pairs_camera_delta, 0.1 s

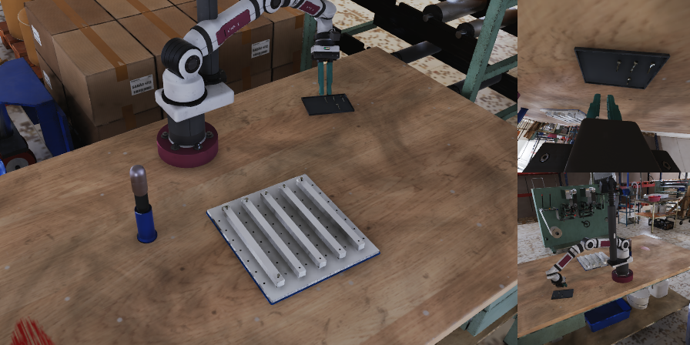R 205 -251 1688, 1 100 1, 99 -1 16, 12. Camera 968, 3 -76 -65

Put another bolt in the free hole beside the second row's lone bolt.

position x=+8 y=-12 z=+39 rotation rx=+3.6 ry=+0.5 rz=-3.5
